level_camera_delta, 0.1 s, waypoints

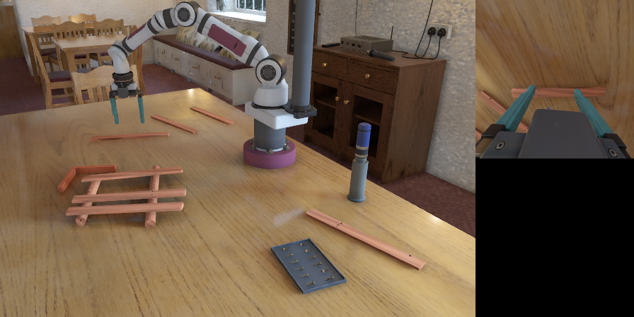R -392 468 1394, 0 100 8, -100 1 -4, 80. Camera 550, -1 41 91, 100 1 0

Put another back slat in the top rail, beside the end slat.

R492499529501490501500
